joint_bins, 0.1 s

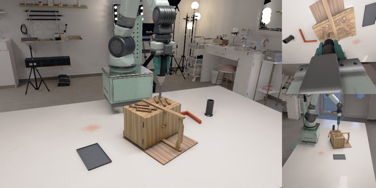R joints -40 12 -32 122 9 48 -6, 360 41 320, 1 1 -100, 15 -99 -1, 35. Camera 1160 -375 549, -87 35 -35, 37 93 2

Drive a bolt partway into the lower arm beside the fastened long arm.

128 128 128 128 128 128 129 0
